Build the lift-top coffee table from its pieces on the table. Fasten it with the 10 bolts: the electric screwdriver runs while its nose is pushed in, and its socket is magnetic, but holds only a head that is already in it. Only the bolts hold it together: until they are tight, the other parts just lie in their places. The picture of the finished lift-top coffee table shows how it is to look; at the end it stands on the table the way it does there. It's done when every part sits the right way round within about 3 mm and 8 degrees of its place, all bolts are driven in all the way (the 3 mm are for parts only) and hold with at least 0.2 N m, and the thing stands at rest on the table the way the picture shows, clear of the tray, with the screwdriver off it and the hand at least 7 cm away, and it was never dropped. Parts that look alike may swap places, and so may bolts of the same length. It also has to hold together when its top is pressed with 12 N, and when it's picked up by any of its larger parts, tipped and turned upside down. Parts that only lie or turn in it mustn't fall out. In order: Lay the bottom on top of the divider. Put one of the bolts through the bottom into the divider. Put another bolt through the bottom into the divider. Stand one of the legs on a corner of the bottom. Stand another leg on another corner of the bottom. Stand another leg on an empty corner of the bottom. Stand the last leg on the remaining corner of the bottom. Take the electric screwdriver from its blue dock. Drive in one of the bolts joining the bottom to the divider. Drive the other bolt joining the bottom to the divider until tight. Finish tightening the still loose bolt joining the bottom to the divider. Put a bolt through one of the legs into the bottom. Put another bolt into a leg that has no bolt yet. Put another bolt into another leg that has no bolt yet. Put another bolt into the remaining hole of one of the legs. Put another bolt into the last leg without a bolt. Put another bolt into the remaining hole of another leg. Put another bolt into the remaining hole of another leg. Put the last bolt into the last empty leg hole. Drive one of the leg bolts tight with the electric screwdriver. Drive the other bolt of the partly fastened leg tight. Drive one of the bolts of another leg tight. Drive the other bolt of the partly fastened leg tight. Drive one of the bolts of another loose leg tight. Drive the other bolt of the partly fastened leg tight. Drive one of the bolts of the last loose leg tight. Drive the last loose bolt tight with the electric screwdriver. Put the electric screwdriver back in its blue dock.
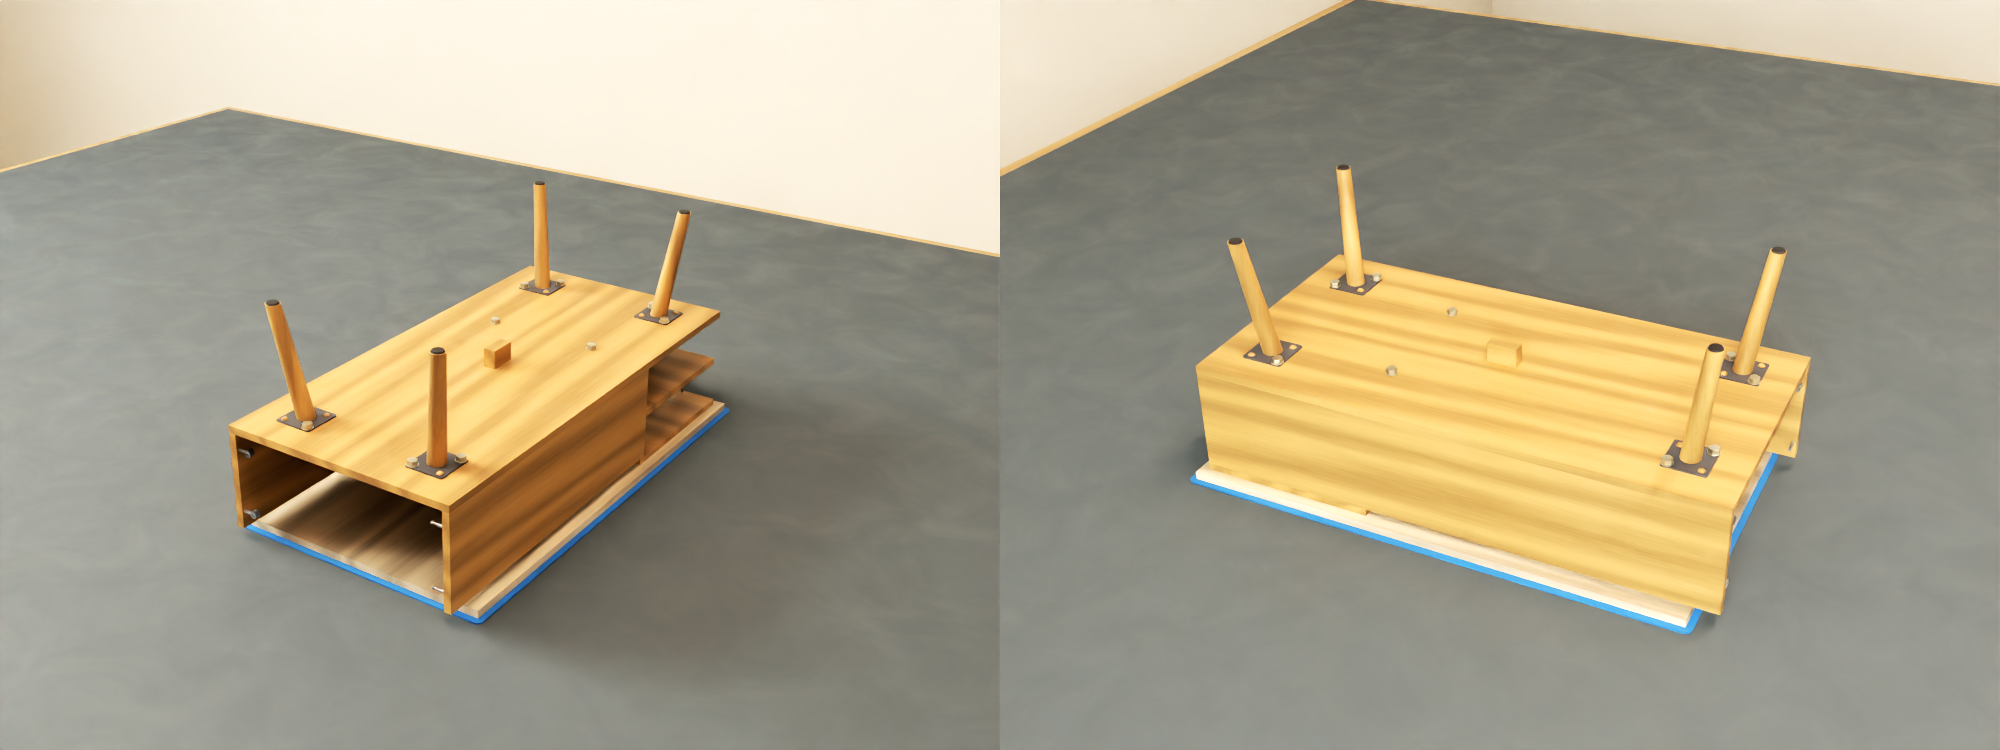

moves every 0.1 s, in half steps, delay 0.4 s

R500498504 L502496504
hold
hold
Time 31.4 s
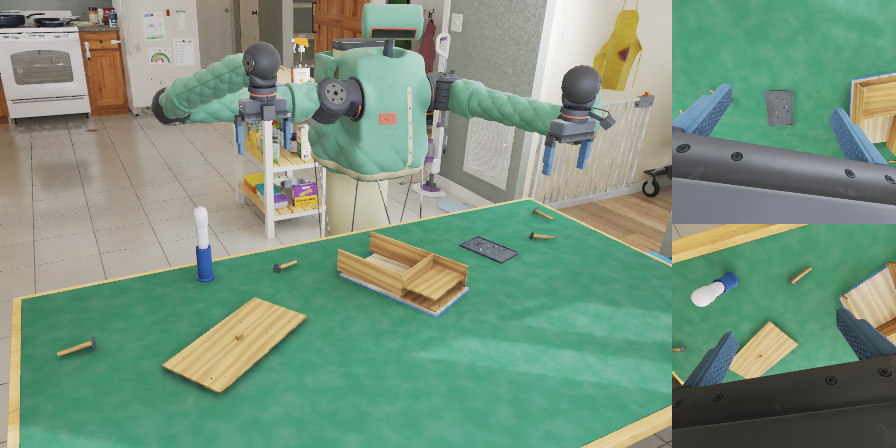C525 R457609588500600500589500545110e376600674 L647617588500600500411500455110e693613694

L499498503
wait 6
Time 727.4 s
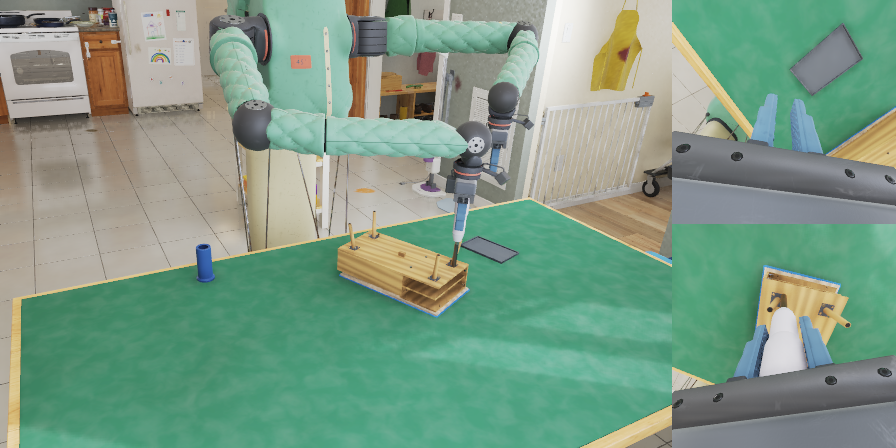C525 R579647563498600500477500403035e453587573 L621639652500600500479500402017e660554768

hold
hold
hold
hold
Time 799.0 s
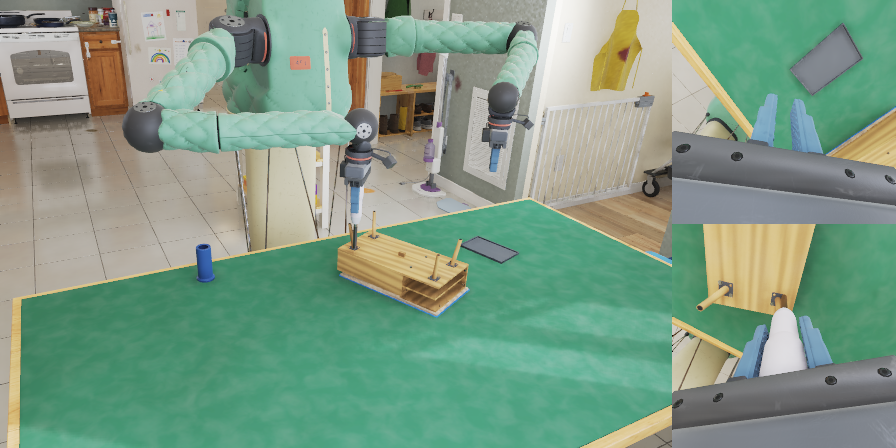C525 R516646584499600500477500403035e390590571 L621639652500600500479500402017e660555768

R498506501
hold
R496506502
hold
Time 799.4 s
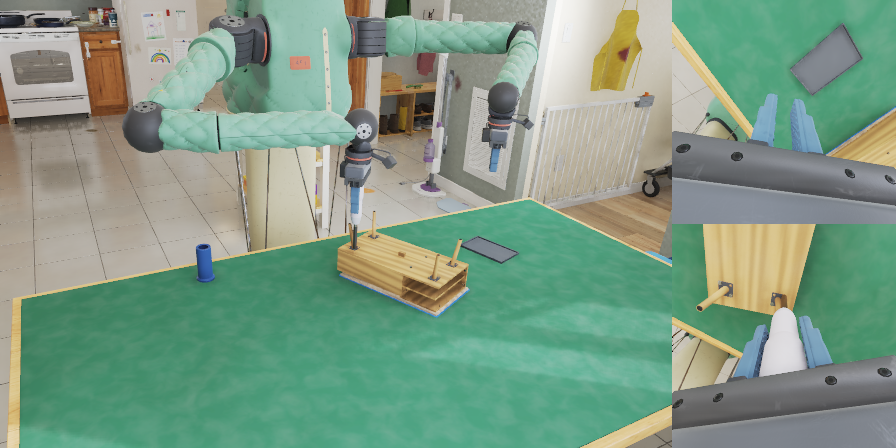C525 R516646584499600500477500403035e390590571 L621639652500600500479500402017e660555768

R496506502
hold
hold
R496506502
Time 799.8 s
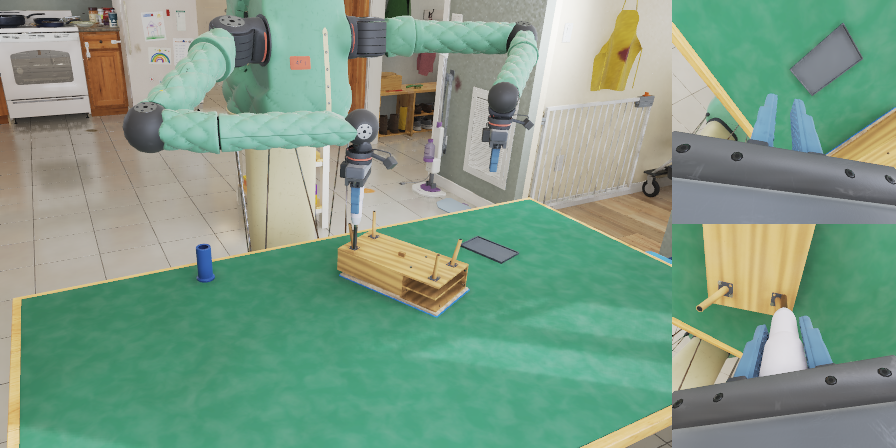C525 R516646584499600501477500403035e390590571 L621639652500600500479500402017e660555768

hold
R496508502
hold
hold
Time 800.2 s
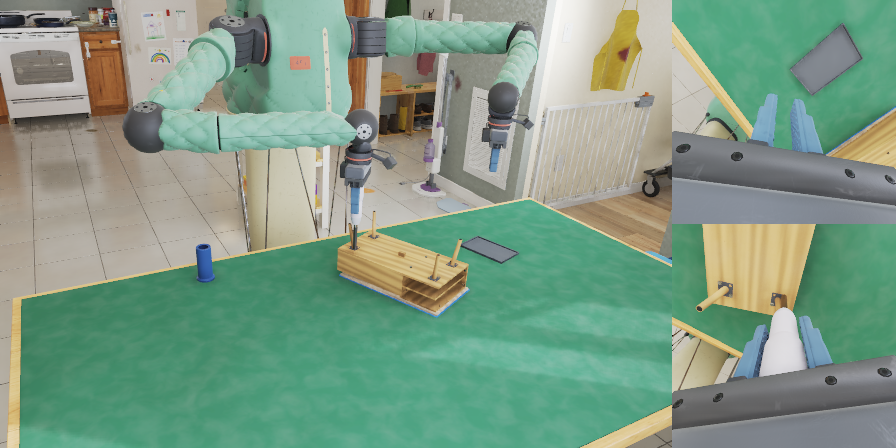C525 R516646584499600500477500403035e390590571 L621639652500600500479500402017e660555768

hold
hold
hold
R496508502
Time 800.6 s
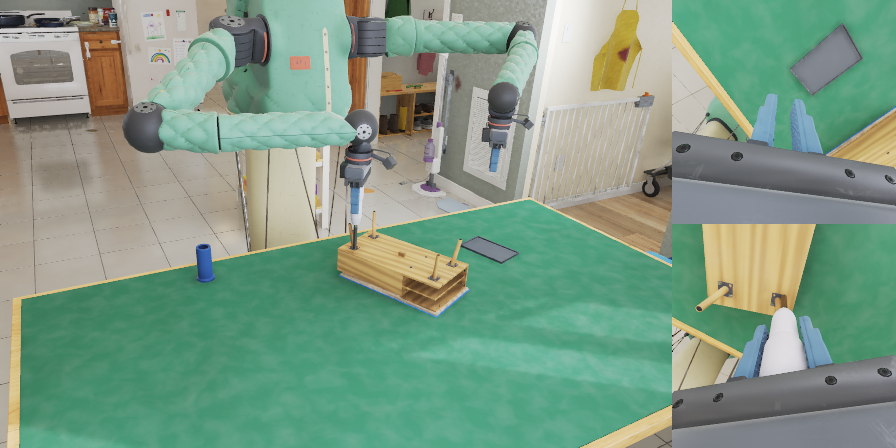C525 R516646584499600500477500403035e390590571 L621639652500600500479500402017e660555768

hold
R498508501
hold
R496508502
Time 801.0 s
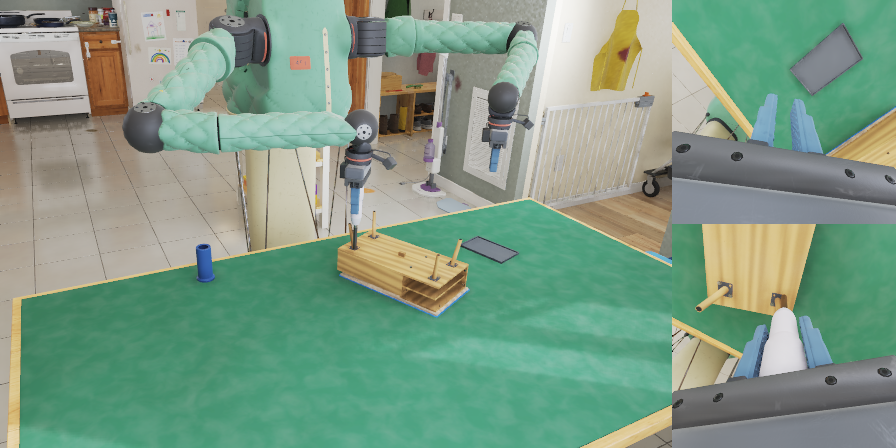C525 R516646584499600500477500403035e390590571 L621639652500600500479500402017e660555768

hold
hold
hold
hold
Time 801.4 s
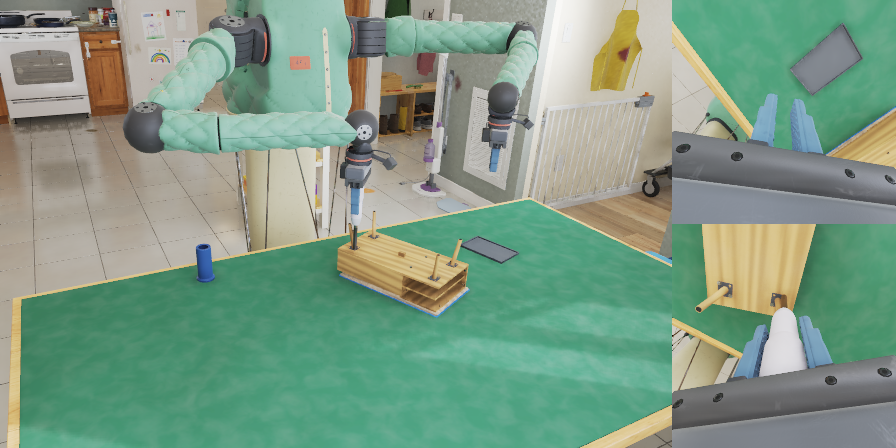C525 R516646584499600501477500403035e391590571 L621639652500600500479500402017e660555768

hold
R497508504
hold
hold
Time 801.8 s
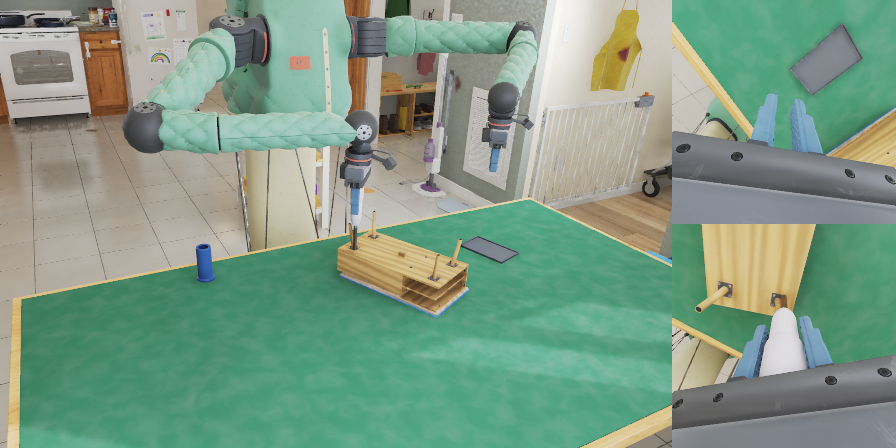C525 R516647584499600500477500403035e390590571 L621639652500600500479500402017e660555768

hold
hold
hold
hold
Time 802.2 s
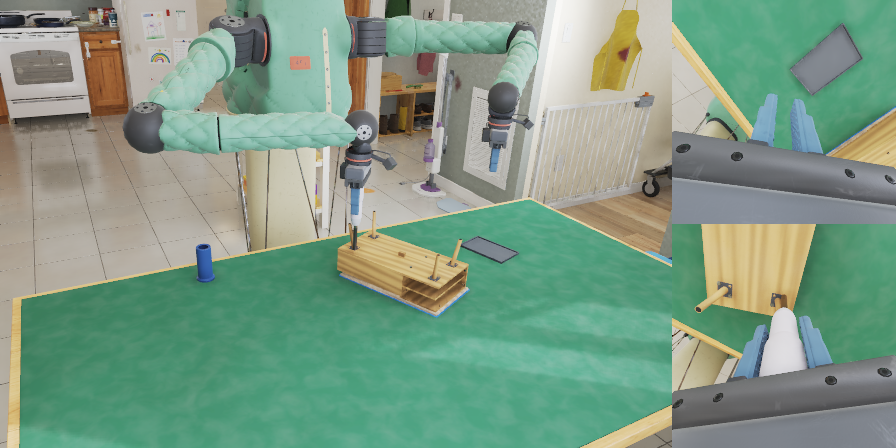C525 R516647584499600500477500403035e390590571 L621639652500600500479500402017e660555768

hold
hold
hold
hold
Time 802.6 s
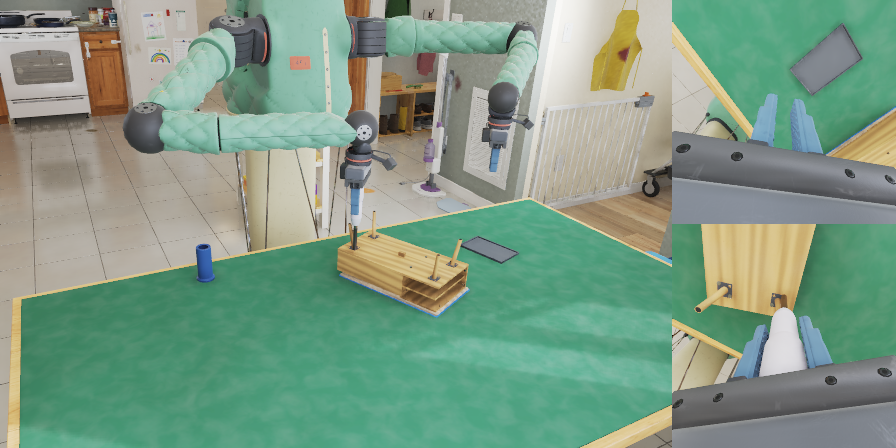C525 R516647584499600500477500403035e390590571 L621639652500600500479500402017e660555768

hold
hold
hold
hold
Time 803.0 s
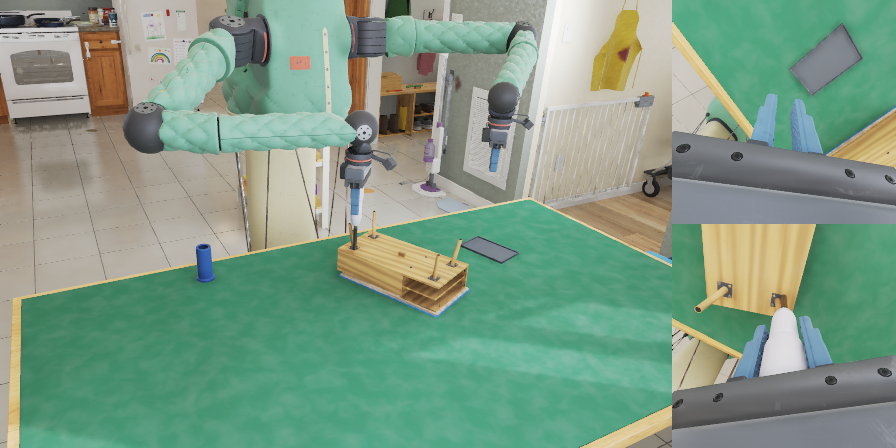C525 R516647584499600500477500403035e390590571 L621639652500600500479500402017e660555768

hold
hold
hold
hold
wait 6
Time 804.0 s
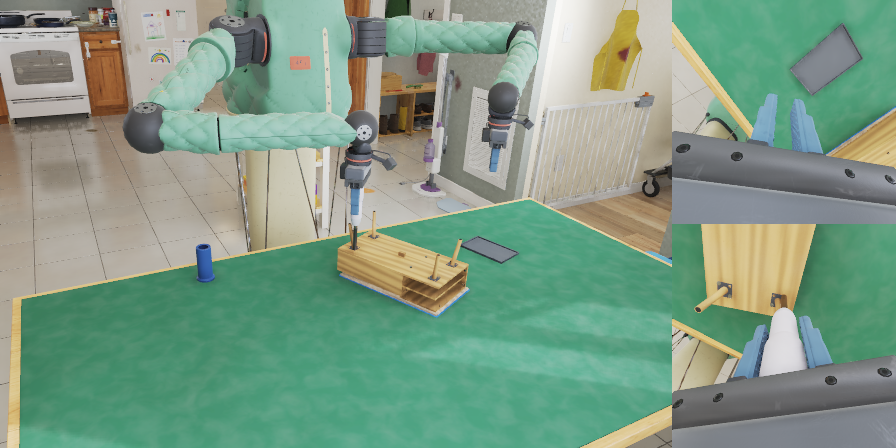C525 R516647584499600500477500403035e390590571 L621639652500600500479500402017e660555768

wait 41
R496504502
R496500502
R496496502
R496488502
R493480499500502500500
R486470498500506500500
R475460494500512500500
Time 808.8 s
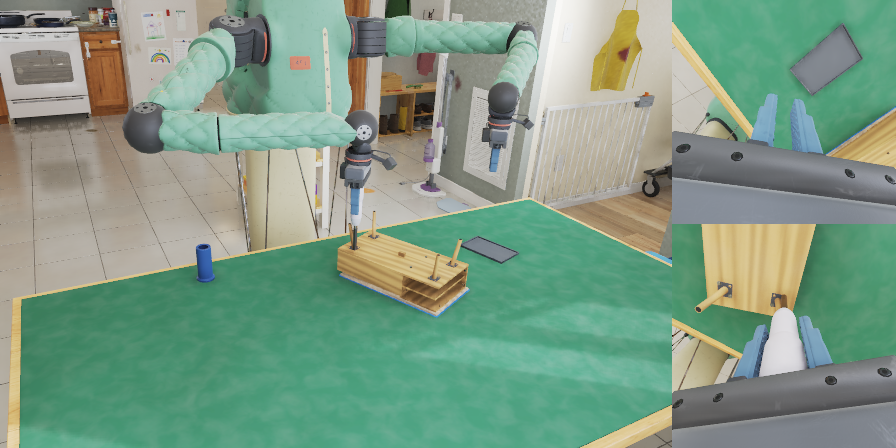C525 R516646584499600500477500403035e390590571 L621639652500600500479500402017e660555768

R459460493500522500500
R440464491500532500500
R423470488500540500500
R410474488500544500500
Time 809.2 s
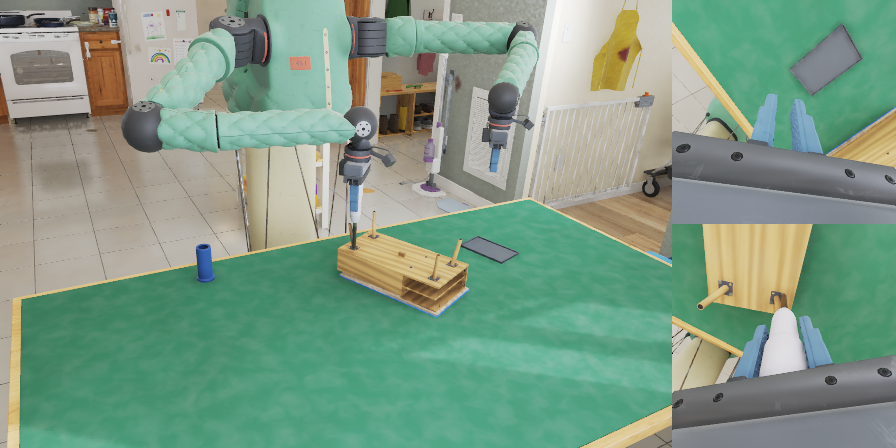C525 R515643583499600500475500403035e389589571 L621639652500600500479500402017e660555769

R399478489500548500500e410480530
R393478489500550500500
R389480491500548500500
R386482495500546500500
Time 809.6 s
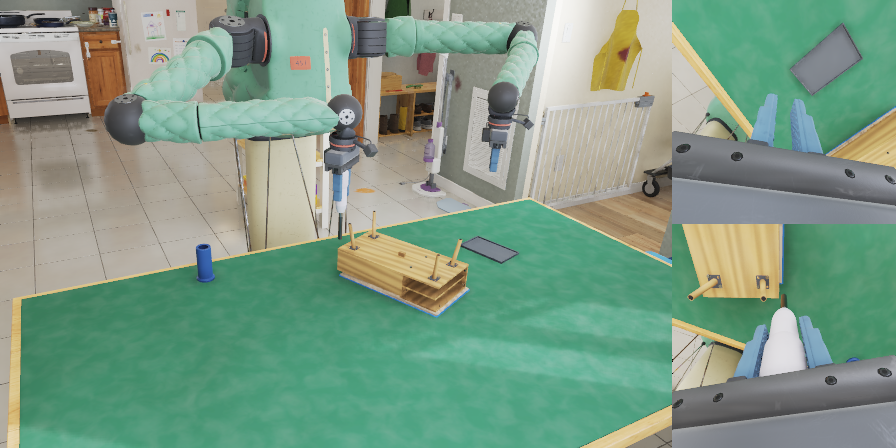C525 R503636581500600500455500411035e377585574 L621639652500600500479500402017e660555769

R384484498500546500500
R384488498501546502500
R383490496501546502500
R386490495500546500500
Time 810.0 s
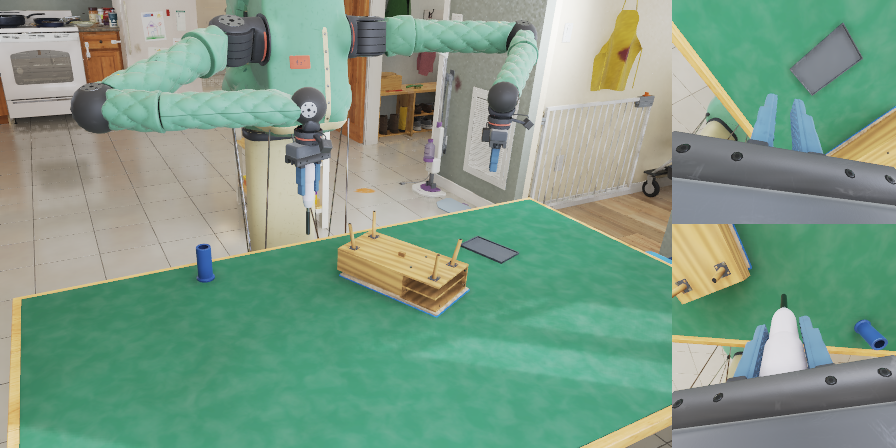C525 R482632578500600500426500432035e355581582 L621639652500600500479500402017e660554769

R386492495500548500500
R388496498500546500500
R394500497500546500500
R402504494500546500500
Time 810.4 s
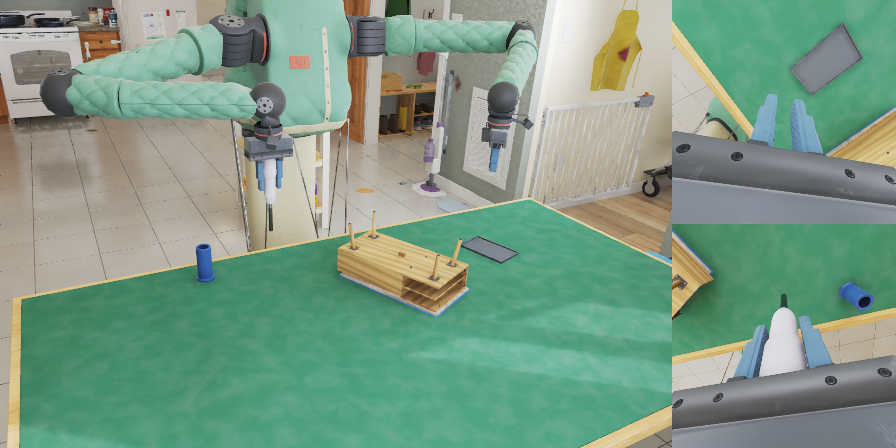C525 R454630577500600500406500465035e327573600 L620639652500600500479500402017e660554768

R415510494501540502500
R429512496501532502500
R450514497500524500500
R468514498500516500500
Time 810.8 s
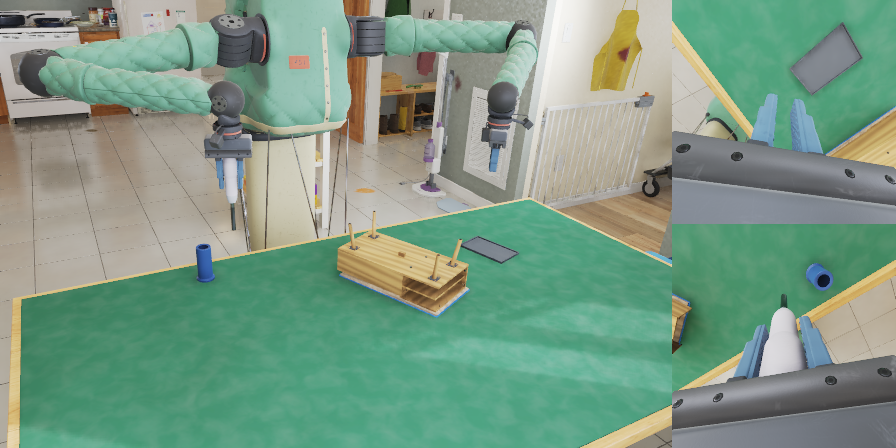C525 R431630576501600500400501499035e310564617 L620639652500600500479500402017e660554768

R480512501
R492506502
hold
R499496503
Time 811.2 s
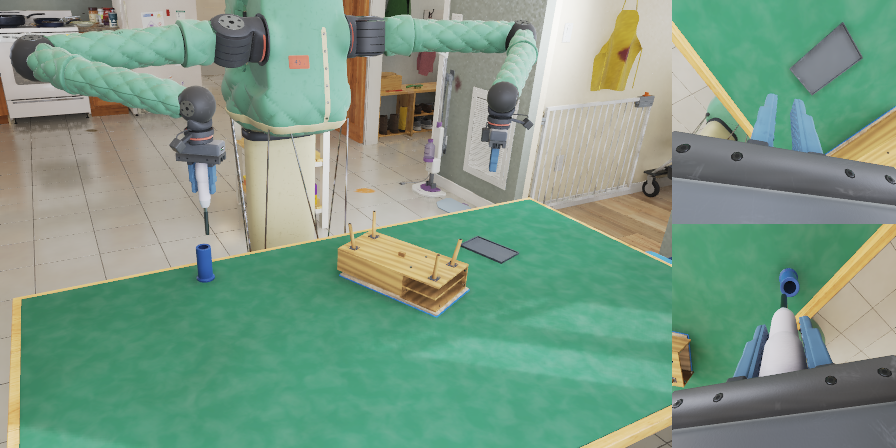C525 R419633575501600501402500519035e304560625 L620639652500600500479500402017e660554768

hold
hold
hold
hold
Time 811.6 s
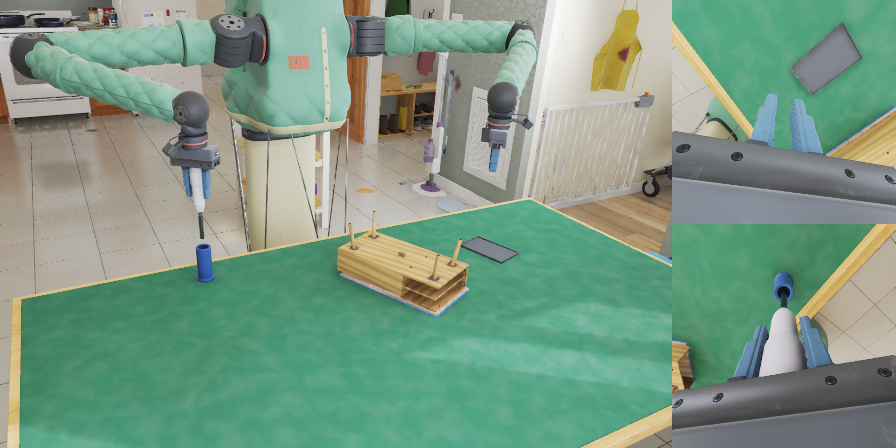C525 R416636574500600501402500522035e303559627 L620639651500600500479500402017e660554768

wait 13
R501496502
R501500502
R501510502
R502526504
R502540504497502499500
R500558504
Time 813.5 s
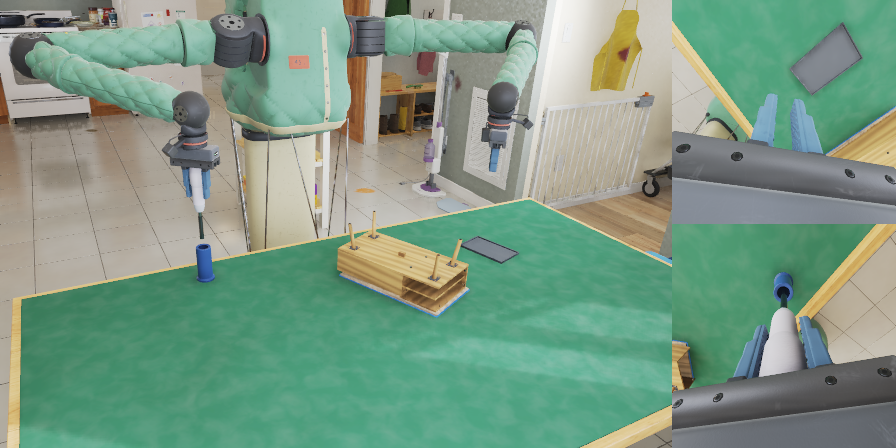C525 R416636574500600501402500522035e303559627 L620639652500600500479500402017e660554768

R498570505
R497572504
R497564504
R498548505
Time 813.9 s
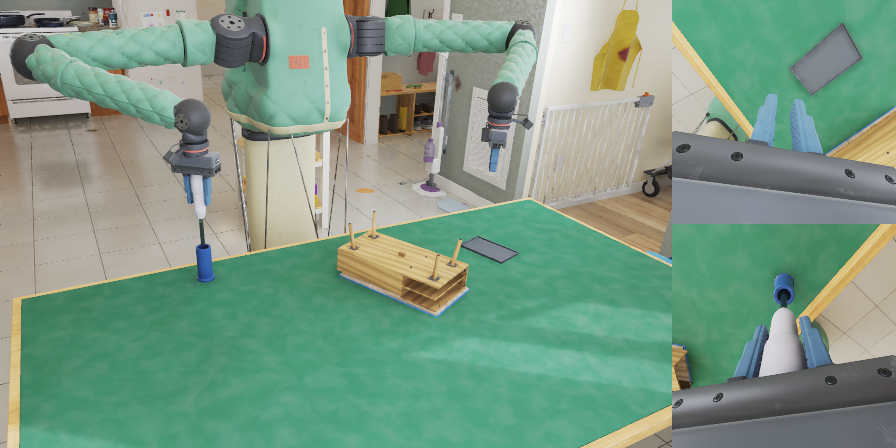C525 R416642574500600500403500523035e303560626 L620639652500600500479500402017e660554768

R500532504
R499520503
R499514503
R499506503
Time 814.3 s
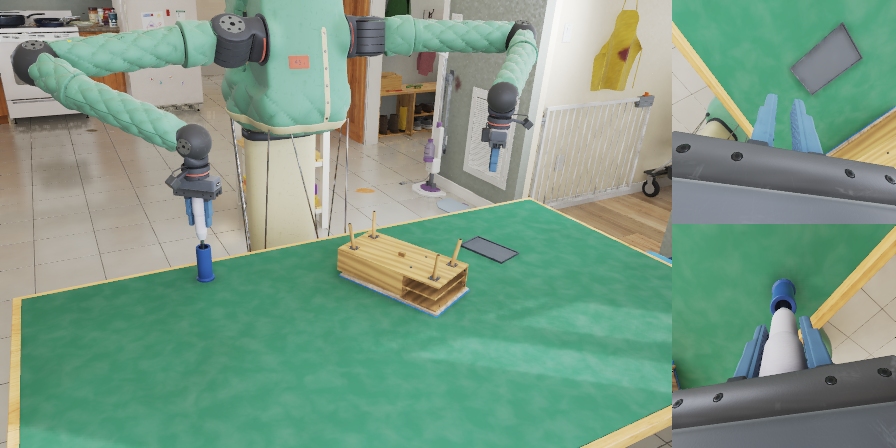C525 R416657575501600500403501523035e305564624 L620639651500600500479500402017e660554768

R499502503
hold
hold
hold
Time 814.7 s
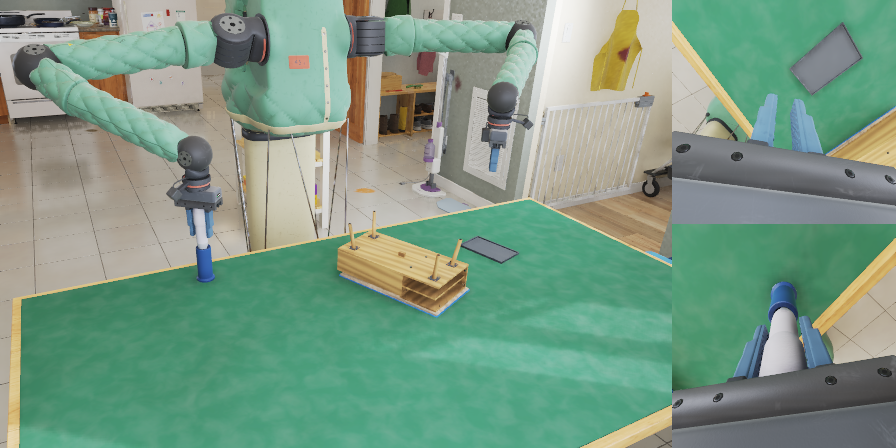C525 R416663575501600500403501523035e306566623 L620639652500600500479500402017e660554768

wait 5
R498498505501500502535
R498500505
hold
hold
hold
hold
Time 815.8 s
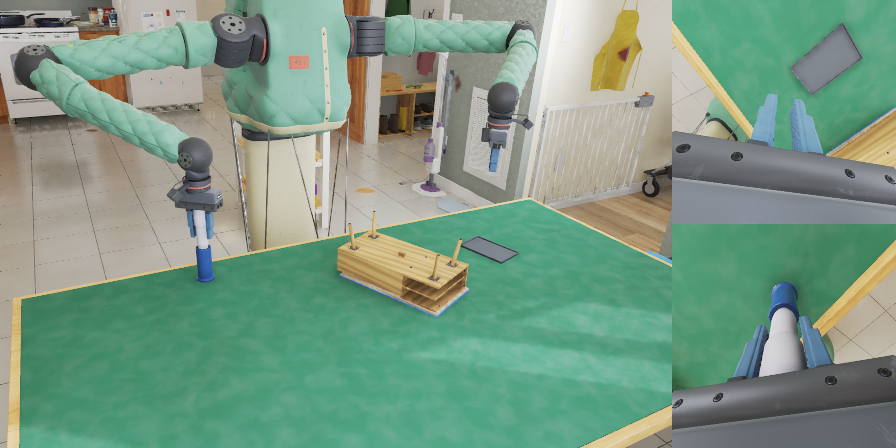C525 R416664575501600500403501523035e306566623 L620639652500600500479500402017e660554768

hold
R500490500
R498480501
R499462503
R499440503
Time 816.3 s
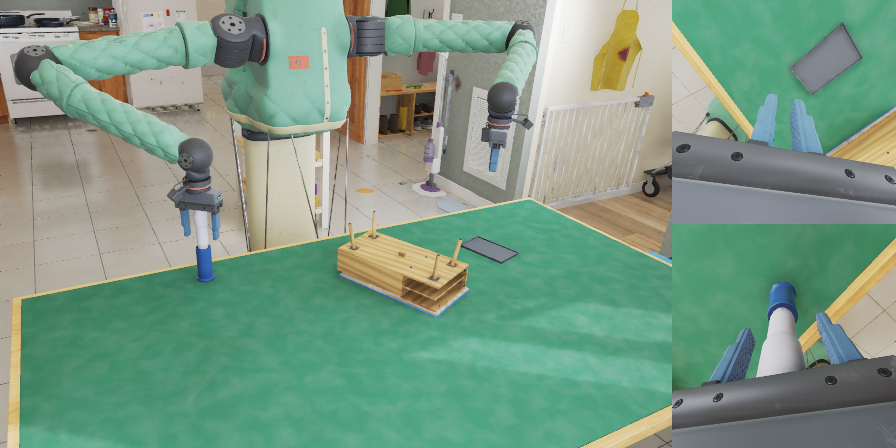C525 R416664575500600500403500523070e306567623 L620639652500600500479500402017e660554768

R498420501
R499410503
R499412503
R500424500
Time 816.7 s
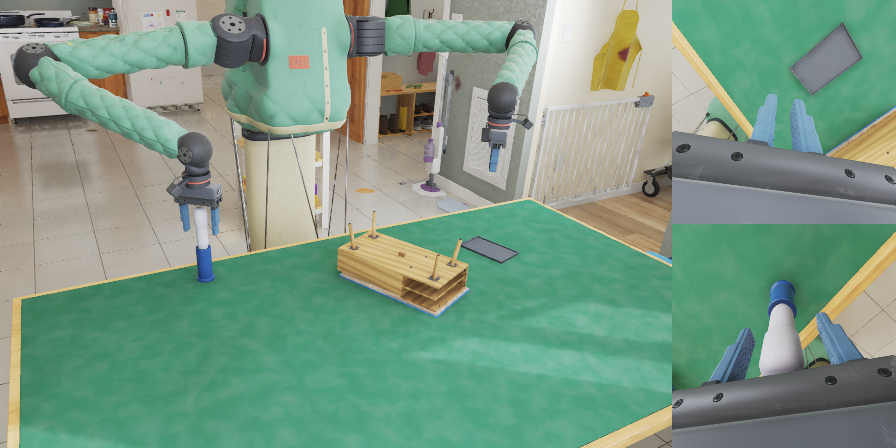C525 R416659575500600500403500523070e306565623 L620639651500600500479500402017e660554768

R501442502
R501460502
R501476502
hold
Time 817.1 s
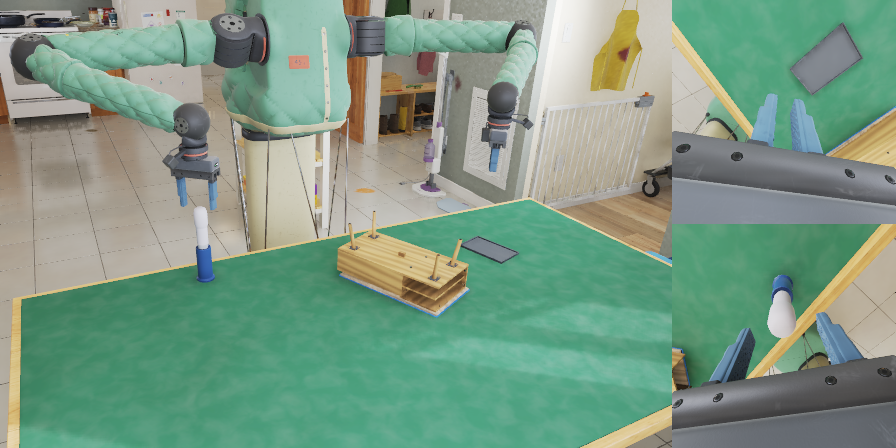C525 R415641575500600500403500523070e303560627 L620639652500600500479500402017e660554768

hold
hold
hold
hold
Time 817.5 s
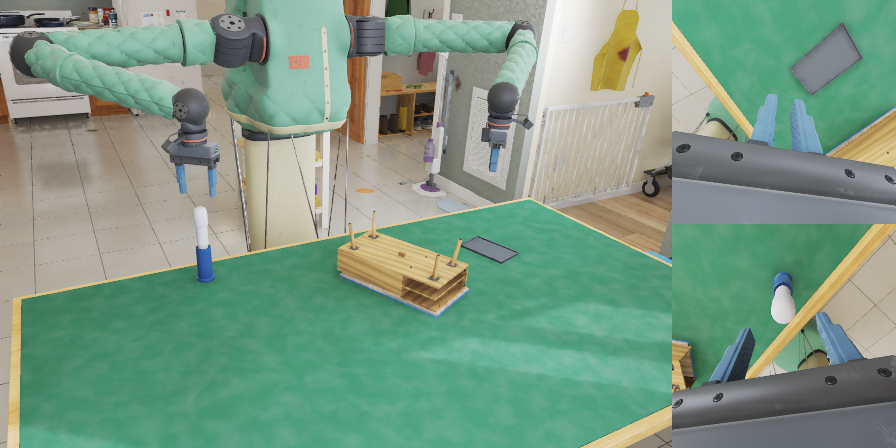C525 R416634575500600500403500523070e302559628 L620639652500600500479500402017e660554768

hold
hold
hold
hold
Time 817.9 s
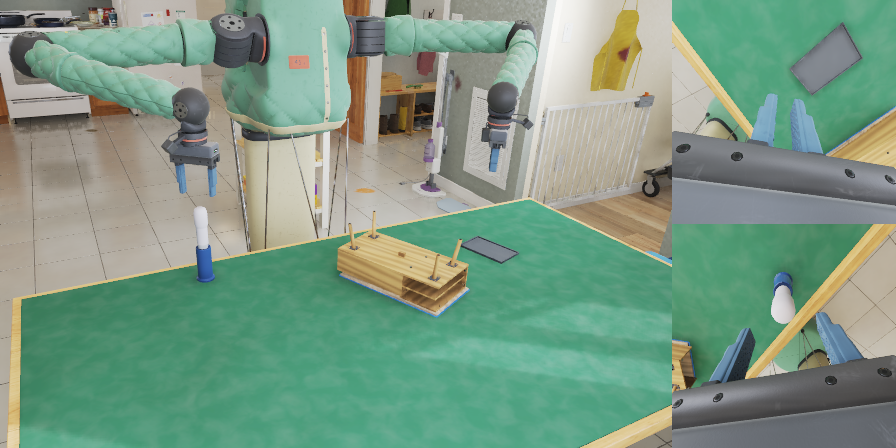C525 R416634575500600500403500523070e302559628 L620639652500600500479500402017e660554768

hold
hold
hold
hold
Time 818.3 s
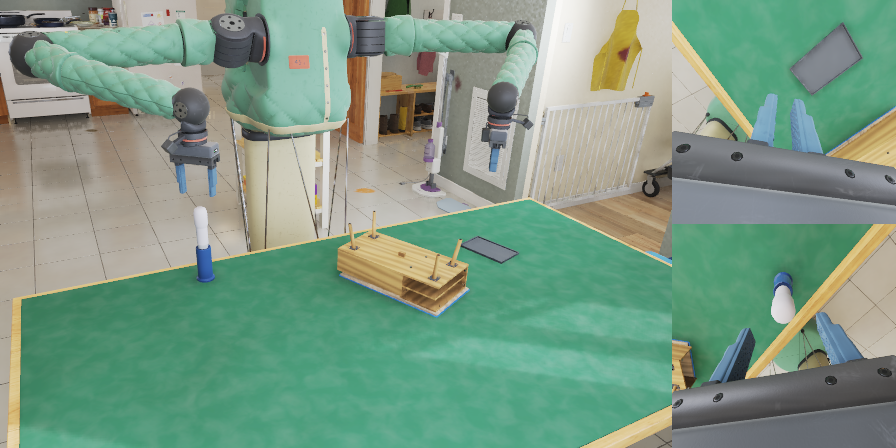C525 R416634575500600500403500523070e302559628 L620639652500600500479500402017e660554768

done
